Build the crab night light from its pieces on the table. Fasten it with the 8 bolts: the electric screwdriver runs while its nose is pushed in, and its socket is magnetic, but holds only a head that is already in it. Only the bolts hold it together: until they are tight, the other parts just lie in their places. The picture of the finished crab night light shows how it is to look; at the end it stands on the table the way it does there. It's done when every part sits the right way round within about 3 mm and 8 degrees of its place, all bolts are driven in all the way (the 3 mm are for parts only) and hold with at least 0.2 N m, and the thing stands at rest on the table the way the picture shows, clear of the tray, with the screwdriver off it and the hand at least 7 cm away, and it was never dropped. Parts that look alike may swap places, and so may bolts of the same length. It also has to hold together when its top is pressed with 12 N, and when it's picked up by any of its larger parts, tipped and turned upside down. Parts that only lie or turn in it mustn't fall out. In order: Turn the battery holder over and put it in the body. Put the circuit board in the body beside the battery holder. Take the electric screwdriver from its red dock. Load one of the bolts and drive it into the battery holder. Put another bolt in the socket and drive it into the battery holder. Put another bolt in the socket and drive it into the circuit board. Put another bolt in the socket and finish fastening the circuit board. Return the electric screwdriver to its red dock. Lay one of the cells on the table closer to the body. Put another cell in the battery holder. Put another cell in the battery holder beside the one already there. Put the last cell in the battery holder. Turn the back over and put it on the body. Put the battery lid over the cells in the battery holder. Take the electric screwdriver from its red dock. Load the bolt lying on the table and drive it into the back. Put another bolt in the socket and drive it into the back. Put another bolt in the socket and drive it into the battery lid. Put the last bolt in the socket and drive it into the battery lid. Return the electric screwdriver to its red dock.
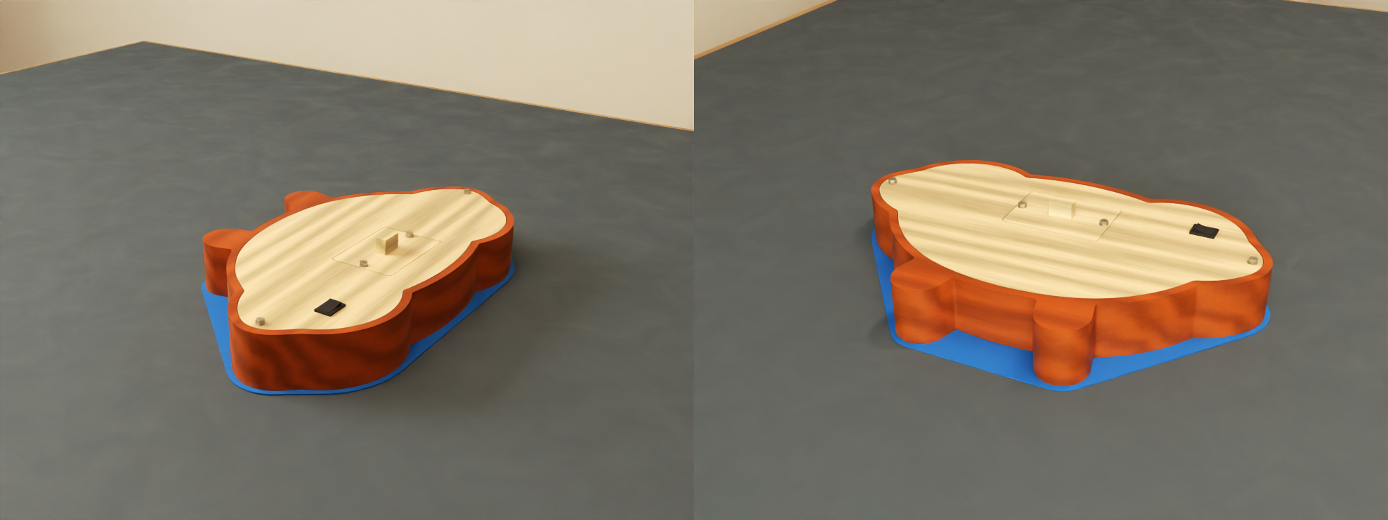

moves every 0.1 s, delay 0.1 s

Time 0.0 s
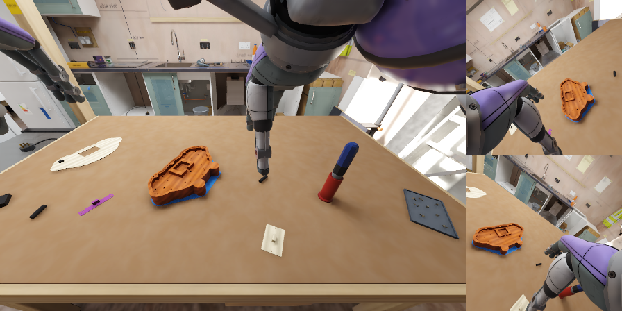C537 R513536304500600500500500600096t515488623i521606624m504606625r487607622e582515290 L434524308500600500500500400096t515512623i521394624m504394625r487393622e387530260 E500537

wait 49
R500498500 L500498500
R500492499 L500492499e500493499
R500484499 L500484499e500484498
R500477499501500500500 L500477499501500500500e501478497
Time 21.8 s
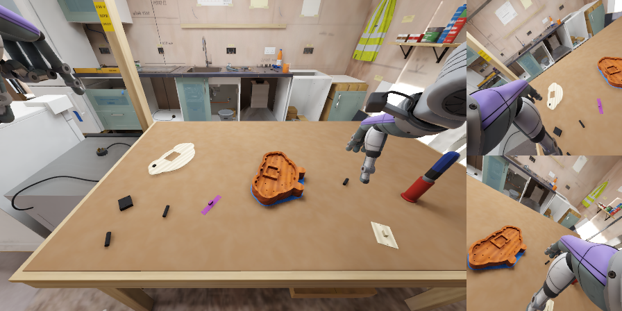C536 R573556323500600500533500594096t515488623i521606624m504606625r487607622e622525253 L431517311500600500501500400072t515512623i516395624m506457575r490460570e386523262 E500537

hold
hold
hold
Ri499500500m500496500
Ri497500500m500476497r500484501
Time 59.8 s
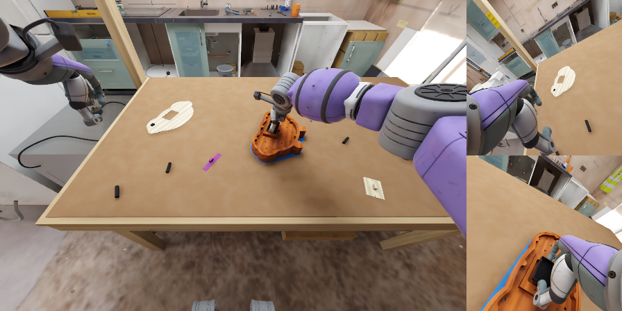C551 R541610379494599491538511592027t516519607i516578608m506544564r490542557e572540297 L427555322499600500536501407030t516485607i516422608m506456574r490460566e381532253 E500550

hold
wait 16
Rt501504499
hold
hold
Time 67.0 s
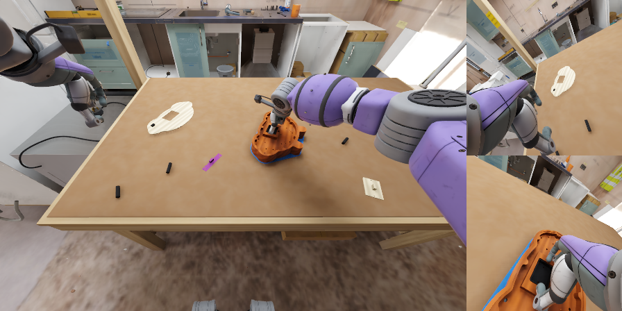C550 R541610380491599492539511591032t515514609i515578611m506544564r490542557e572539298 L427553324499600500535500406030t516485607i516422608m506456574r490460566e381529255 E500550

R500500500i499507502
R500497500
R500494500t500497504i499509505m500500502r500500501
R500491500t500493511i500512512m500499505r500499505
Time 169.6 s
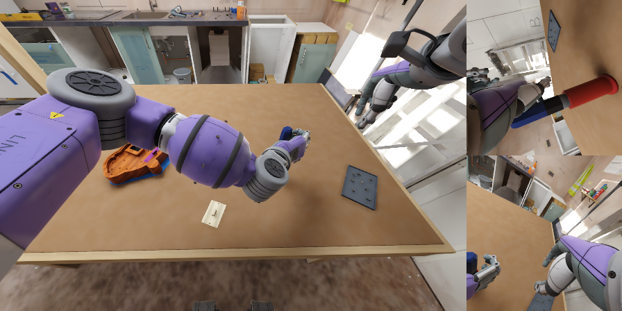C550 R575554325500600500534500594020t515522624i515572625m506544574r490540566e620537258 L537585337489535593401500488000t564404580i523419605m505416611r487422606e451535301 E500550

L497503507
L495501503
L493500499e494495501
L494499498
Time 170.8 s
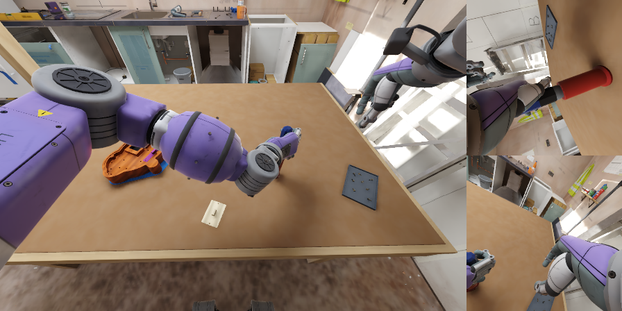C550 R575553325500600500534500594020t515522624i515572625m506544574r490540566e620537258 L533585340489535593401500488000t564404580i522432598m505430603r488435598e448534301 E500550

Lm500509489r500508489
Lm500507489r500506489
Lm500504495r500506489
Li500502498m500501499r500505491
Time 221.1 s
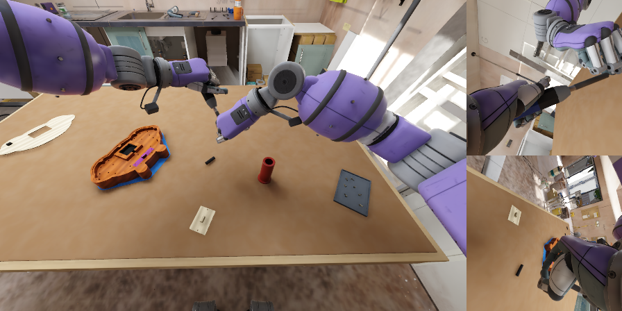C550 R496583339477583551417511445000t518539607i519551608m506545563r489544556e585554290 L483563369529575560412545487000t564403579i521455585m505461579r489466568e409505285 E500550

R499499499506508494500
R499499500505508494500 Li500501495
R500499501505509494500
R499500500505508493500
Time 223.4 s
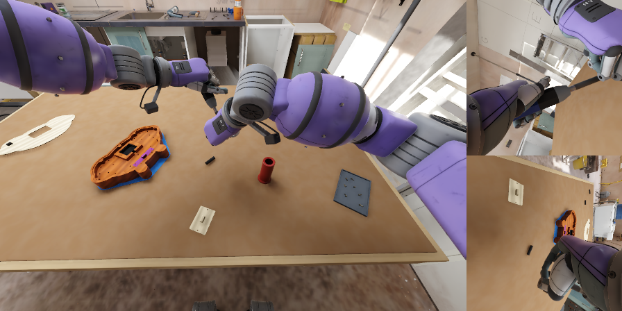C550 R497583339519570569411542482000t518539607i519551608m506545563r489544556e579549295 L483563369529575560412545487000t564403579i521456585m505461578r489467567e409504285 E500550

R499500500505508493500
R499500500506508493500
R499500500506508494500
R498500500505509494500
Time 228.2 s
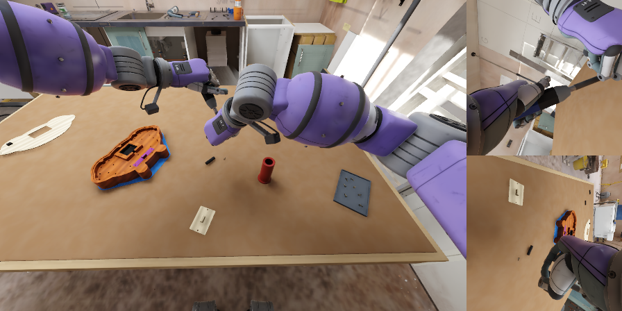C550 R497583339518570569411541480000t518541606i520550607m506544564r489543557e579549295 L483563369529575560412545487000t564404579i521456585m505462578r489467567e409505285 E500550

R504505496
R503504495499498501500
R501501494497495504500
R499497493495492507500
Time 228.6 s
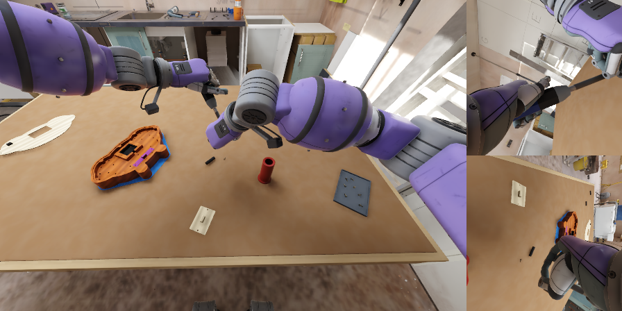C550 R498585338516571569411541479000t518541606i520550607m506544564r489543557e580550294 L483563369529574560412545487000t564404579i521456585m505462578r489467567e409505285 E500550

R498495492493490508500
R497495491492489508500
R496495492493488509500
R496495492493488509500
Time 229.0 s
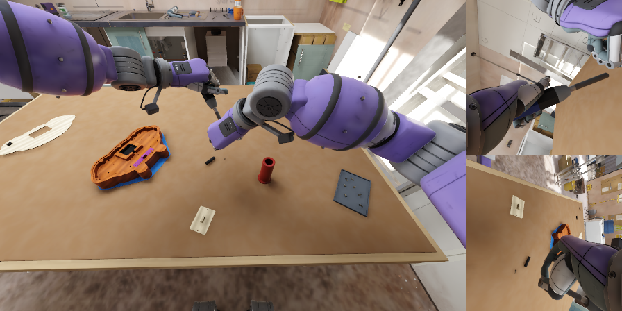C550 R496583334499578563411528463000t518541606i520550607m506544564r489543557e585551291 L483563369529574560412545487000t564404579i521456585m505462578r489467567e408505285 E500550

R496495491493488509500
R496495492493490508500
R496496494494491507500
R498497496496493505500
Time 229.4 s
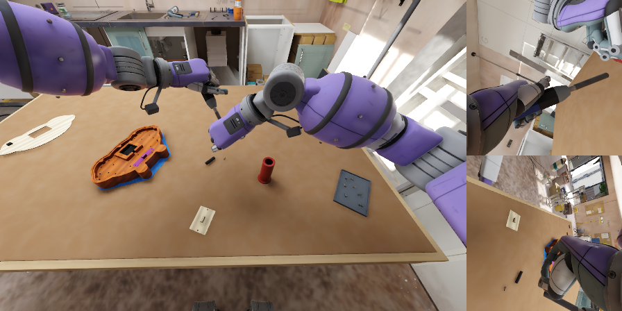C550 R494581330478582552417512446000t518541606i520550607m506544564r489543557e587553289 L483563369529574560412545487000t564404579i521456585m505462578r489467567e408505285 E500550

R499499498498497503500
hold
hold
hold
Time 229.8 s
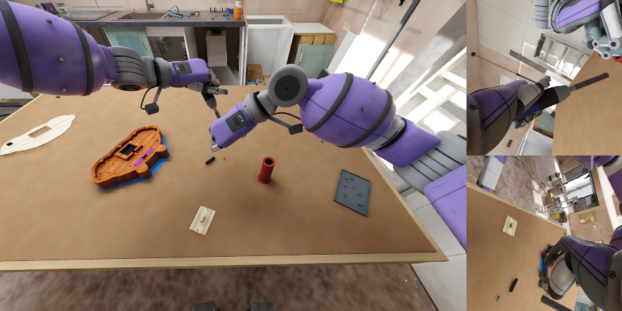C550 R493580329471583548419506441000t518541606i520550607m506544564r489543557e587554289 L483563369529574560412545487000t564404579i521456585m505462578r489467567e408505285 E500550

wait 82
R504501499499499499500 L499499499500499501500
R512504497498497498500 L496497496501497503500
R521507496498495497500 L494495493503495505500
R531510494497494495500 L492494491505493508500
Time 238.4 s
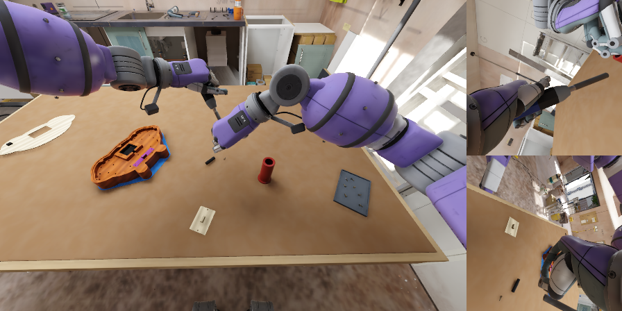C550 R494581328471584547420506440000t518541606i520550607m506544564r489543557e588554288 L483563368527575561411544486000t564404579i521456585m505462578r489467567e407505284 E500550

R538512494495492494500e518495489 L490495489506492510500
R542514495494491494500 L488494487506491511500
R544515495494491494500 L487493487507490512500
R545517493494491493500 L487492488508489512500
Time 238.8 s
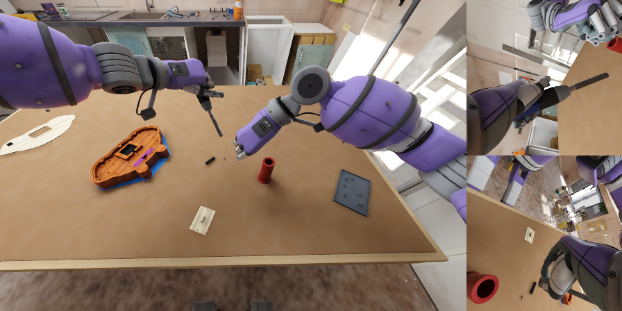C550 R511587326473589538429508430000t518541606i520550607m506544564r489543557e596553283 L477561364508571570408532478000t564404579i521456585m505462578r489467566e397514278 E500550

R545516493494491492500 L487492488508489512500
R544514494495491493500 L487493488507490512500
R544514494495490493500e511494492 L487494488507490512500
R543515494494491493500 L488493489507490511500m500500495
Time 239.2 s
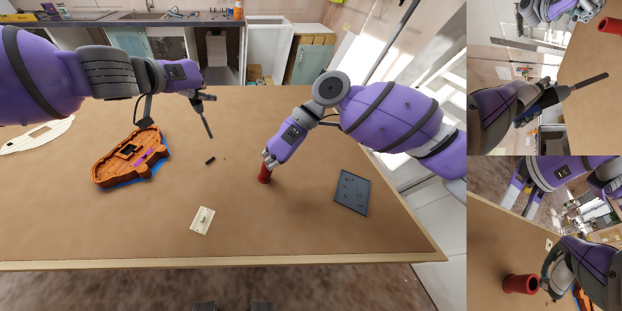C550 R530593322478594527440508421000t518541606i520550607m506544564r489543557e602552278 L470557359484561577408518467000t564404579i521456585m505462578r489467566e393518275 E500550

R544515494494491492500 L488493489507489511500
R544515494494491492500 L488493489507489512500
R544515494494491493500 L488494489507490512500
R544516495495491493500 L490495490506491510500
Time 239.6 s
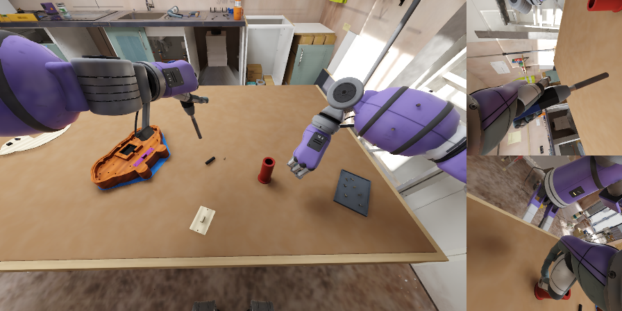C550 R550600319484597516453507412000t518541606i520550607m506544564r489543557e606551275 L464554355462547580412507454000t564404579i521456585m505462578r489467566e393518275 E500550

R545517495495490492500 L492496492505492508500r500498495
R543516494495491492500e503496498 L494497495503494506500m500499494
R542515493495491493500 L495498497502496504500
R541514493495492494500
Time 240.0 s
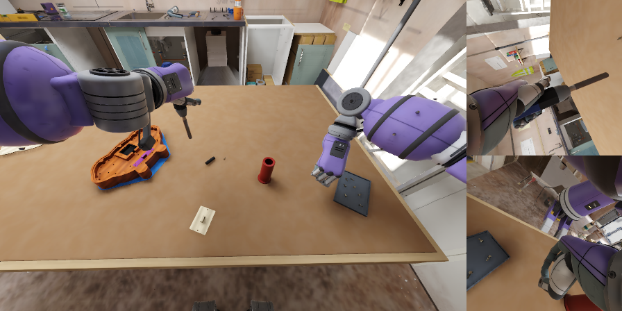C550 R567606317491599508464504407000t518541606i520550607m506544564r489543557e607550273 L460552351449536578416501445000t564404579i521457585m505462578r489468566e395517276 E500550

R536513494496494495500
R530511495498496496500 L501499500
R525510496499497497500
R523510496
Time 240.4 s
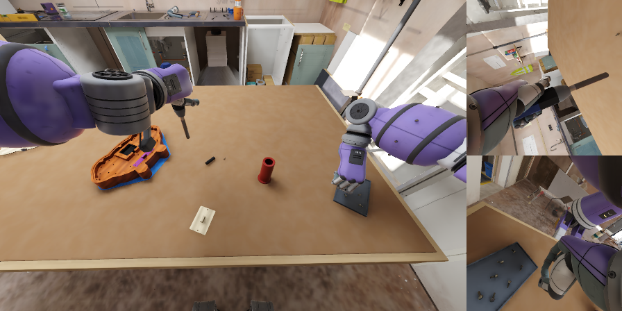C550 R586613313499600500475500403000t518541606i520550607m506544564r489543557e609550271 L459551351446533578418500443000t564404579i521457585m505462578r489468566e395517277 E500550

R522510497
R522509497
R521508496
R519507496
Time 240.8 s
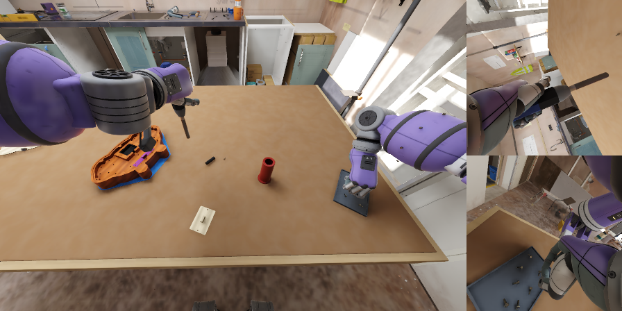C550 R595617312500600500476500403000t518541606i520550607m506544564r489543557e610551269 L459551351446533578418500443000t564404579i521457585m505462578r489468566e395517277 E500550

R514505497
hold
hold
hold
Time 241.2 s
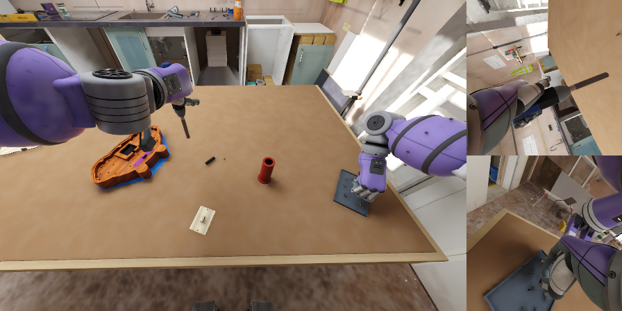C550 R601619311500600500476500403000t518541606i520550607m506544564r489543557e611551268 L459551351446533578418500443000t564404579i521457585m505462578r489468566e395517277 E500550

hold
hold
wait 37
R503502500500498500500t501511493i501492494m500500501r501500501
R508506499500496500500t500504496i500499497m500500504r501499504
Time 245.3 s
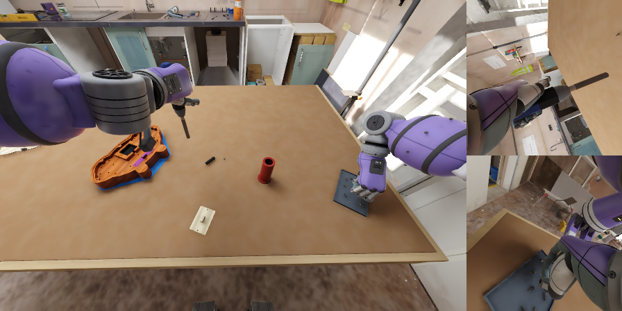C550 R601619311500600500477500403000t518541606i520550607m506544564r489543557e611551268 L459551351446533578418500443000t564404579i521457585m505462578r489468566e395517277 E500550

R509508498500495500500t500495500i499507500m500500506r500499505
R508509498500495500500t500492501i498510501m500500506r500499505
R505509498t500493501m500500503r500499505
R502509499500499500500m500500502r500499505
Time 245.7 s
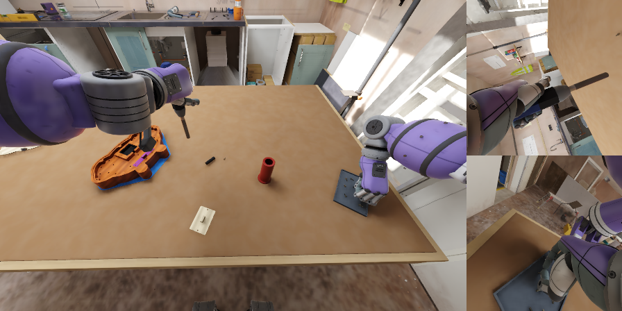C550 R605623310500600500483500401000t518536606i519557607m506544571r490541562e611552268 L459551351446533578418500443000t564404579i521457585m505462578r489468566e395517277 E500550

R500506500m500500502
R500502500
Rm500500502
hold
R500500500
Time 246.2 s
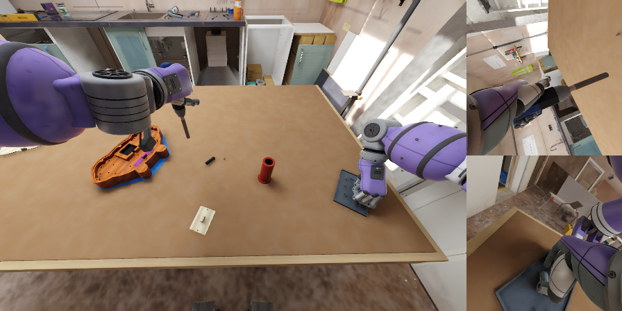C550 R605625310500600500484500401003t518534606i518560608m506544574r490540566e610553268 L459551351446533578418500443000t564404579i521457585m505462578r489468566e395517277 E500550

Rm500500501
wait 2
Rt500502500i500497500
Rt500504500i501495500
Rt500504500
Ri501495500
Rt500502500i500495500
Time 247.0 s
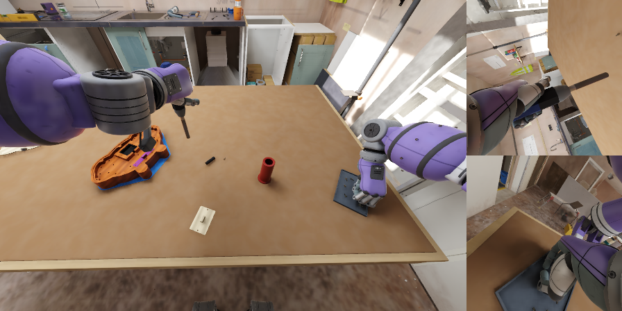C550 R605625310500600500484500401000t518537606i519556608m506544574r490540566e610553268 L459551351446533578418500443000t564404579i521457585m505462578r489468566e395517277 E500550

hold
Rt500502500
Rt500504500
Rt500500499
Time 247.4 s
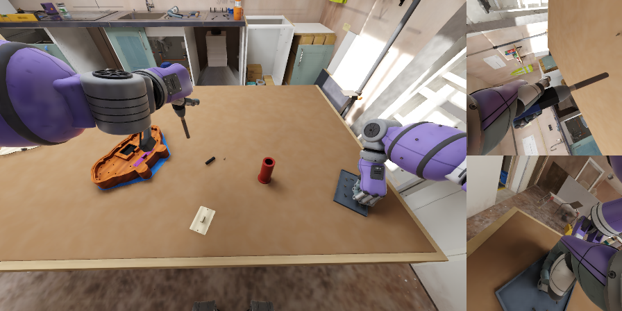C550 R605625310500600500484500401000t518539607i519552608m506544574r490540566e610553268 L459551351446533578418500443000t564404579i521457585m505462578r489468566e395517277 E500550

Rt500501498i501497498m500500498r500500498
Rt500501498m500500497r500500497
Rt500502499i501496498m500500497
Rm500500497r500500497
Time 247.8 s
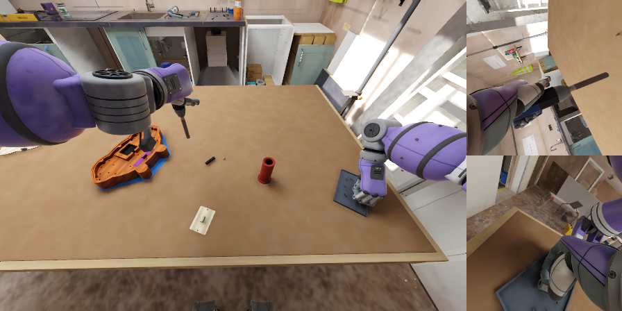C550 R605625310500600500484500401000t518539606i520552608m507544572r490540564e610553268 L459551351446533578418500443000t564404579i521457585m505462578r489468566e395517277 E500550

Rm500500497r500500497
Ri500497498m500500497
Rr500501498
Rm500500498
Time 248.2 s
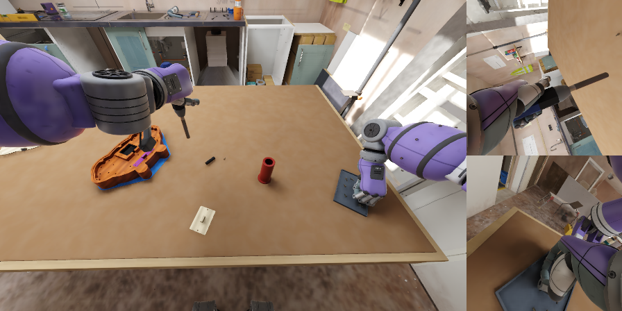C550 R605625310500600500484500401000t518538606i519551608m507544569r490541561e610553268 L459551351446533578418500443000t564404579i521457585m505462578r489468566e395517277 E500550

hold
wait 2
R500499500
R501498500
R501497500
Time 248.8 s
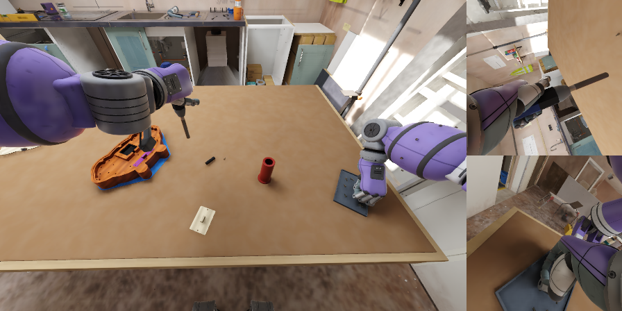C550 R605624310500600500484500401000t518538606i519551608m507544567r490541560e610553268 L459551351446533578418500443000t564404579i521457585m505462578r489468566e395517277 E500550

R501497500
R500497500
R500497501
hold
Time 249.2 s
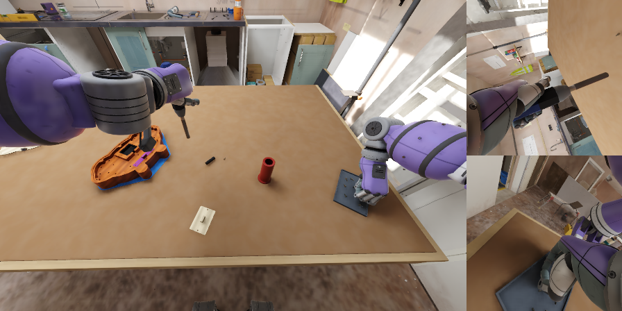C550 R605623310500600500484500401000t518538606i519551608m507544567r490541560e611552268 L459551351446533578418500443000t564404579i521457585m505462578r489468566e395517277 E500550

R500500500
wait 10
Rt501503499
hold
hold
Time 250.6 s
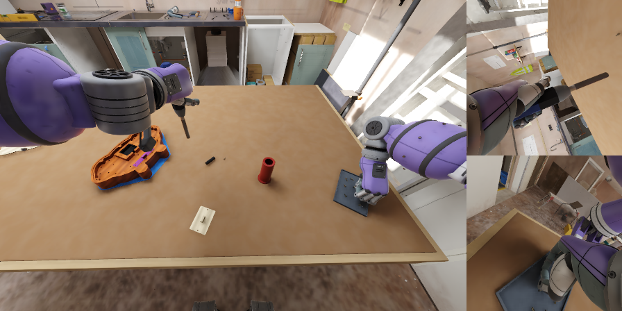C550 R605623310500600500484500401000t518538606i519551608m507544567r490541560e611552268 L459551351446533578418500443000t564404579i521457585m505462578r489468566e395517277 E500550

hold
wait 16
R500499500t500505498i501495497
R500494500t501510495i502491494
R498490500t502515491i503486490m500500499r500501498e503493500
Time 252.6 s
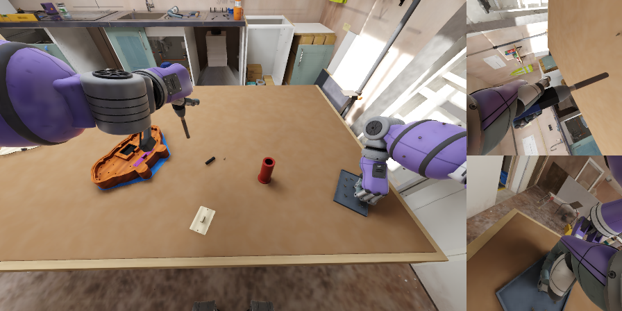C550 R605623310500600500484500401000t518539606i519551608m507544567r490541560e611552268 L459551351446533578418500443000t564404579i521457585m505462578r489468566e395517277 E500550

R495487500i503486489m500501497r500501497
R489484502t502516491i503485489m500500497
R482479503m500501497r500501498
R475475502i503485489e501489503
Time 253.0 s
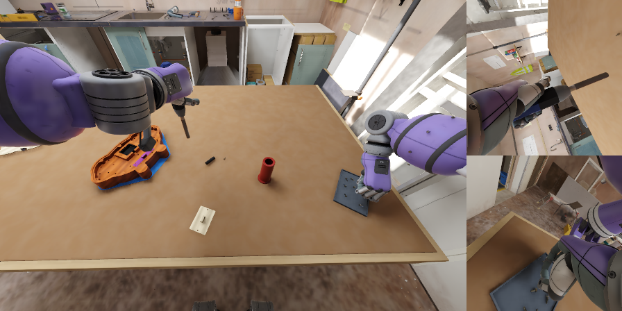C550 R604618310500600500484500401000t518539606i519551608m507545565r490542558e612549268 L459551351446533578418500443000t564404579i521457585m505462578r489468566e395517277 E500550

R470476499500502501500t502515490
R465480494501503502500r500500499e504491498
R462486488502504504500
R460490483503506505500
